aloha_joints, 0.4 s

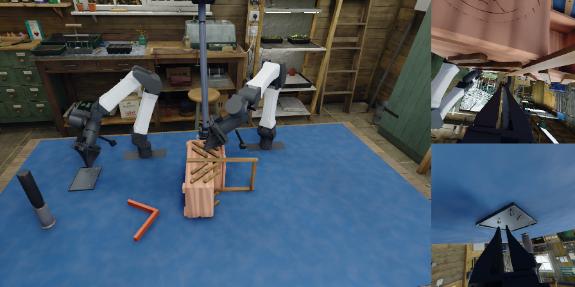R joints -82 -21 147 27 59 -43, 154 -527 33, 57 -32 -76, 51 86 2, 12. L joints 40 2 101 32 50 -33, 318 -33 191, 1 -84 -54, 100 0 1, 6. Camera 1113 -134 744, -82 14 -55, 15 99 2
[0.697, 0.037, 1.759, 0.561, 0.879, -0.582, 0.08, -1.434, -0.370, 2.564, 0.474, 1.026, -0.759, 0.16]

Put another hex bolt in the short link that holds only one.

[0.697, 0.037, 1.759, 0.561, 0.879, -0.582, 0.00, -1.436, -0.357, 2.571, 0.443, 1.026, -0.768, 0.16]
